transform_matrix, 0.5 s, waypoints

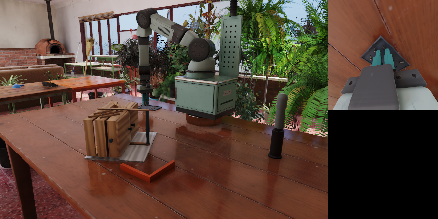R 10 -461 787, 0 0 -100, -95 31 0, 12. Camera 1039 683 1165, -70 -66 -27, -68 73 -1
matrix: -0.312 -0.950 -0.001 0.010 -0.950 0.312 0.001 -0.461 0.000 0.002 -1.000 0.787; gripper: 0.012

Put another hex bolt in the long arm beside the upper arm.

matrix: -0.320 -0.947 -0.001 0.007 -0.947 0.320 0.000 -0.461 0.000 0.001 -1.000 0.784
